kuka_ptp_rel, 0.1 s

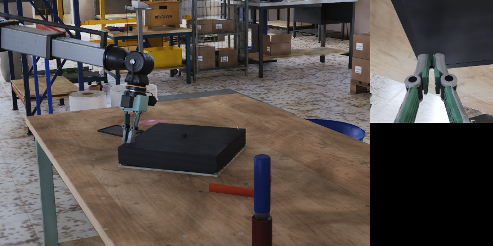R joints 49 82 179 179 -15 -86 96, 525 -642 84, -23 -11 -97, 59 -81 -5, 6. Torso joints 685. Base. Camera -26 -2357 583, 38 89 -25, 92 -40 -2

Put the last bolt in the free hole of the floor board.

PTP_REL {A1 0.06, A2 0.02, A3 -1.9, A4 -2.0, A5 -0.01, A6 0.81, A7 0.40}
GRIP(0.3)
